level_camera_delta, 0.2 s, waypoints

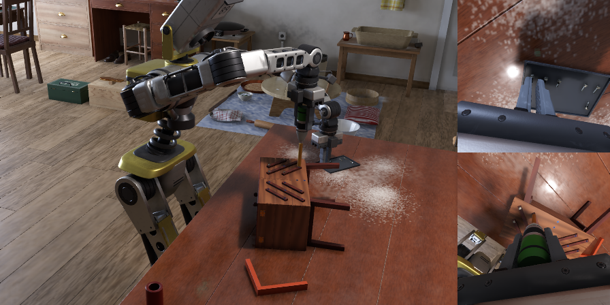R 238 586 1511, 1 100 0, 58 0 -81, 37. L 383 866 1838, 0 100 0, 89 0 46, 9. Base. Camera 885, 1 41 91, 100 -2 0

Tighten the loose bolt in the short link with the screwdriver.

R500506500500500501463 L500504500500500500501
